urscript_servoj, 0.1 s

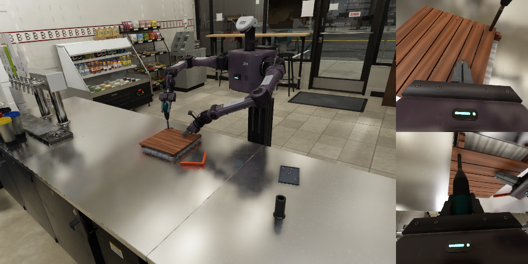R joints 89 74 -94 103 -51 0 88, 574 -309 184, 50 29 -82, -50 87 0, 36. L joints 68 18 -101 80 -16 -11 -103, 565 -142 56, 40 -68 -62, -87 -50 0, 2. Torso joints 701. Base. Camera 1479 1051 751, -60 -68 -42, -73 68 -6
servoj([1.5588, 1.2955, -1.6358, 1.7922, -0.8845, -0.0008, 1.5407]) # right
rq_move(171) # right
servoj([1.1943, 0.3109, -1.7543, 1.3912, -0.2755, -0.1888, -1.8044]) # left
rq_move(251) # left
set_torso([0.701])
set_base([0.000, 0.000, 0.0000])

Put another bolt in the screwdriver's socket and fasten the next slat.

servoj([1.5524, 1.2948, -1.6410, 1.7919, -0.8752, -0.0101, 1.5351]) # right
rq_move(194) # right
servoj([1.1937, 0.3074, -1.7553, 1.3854, -0.2795, -0.1871, -1.8033]) # left
rq_move(254) # left
set_base([0.000, 0.000, -0.0005])
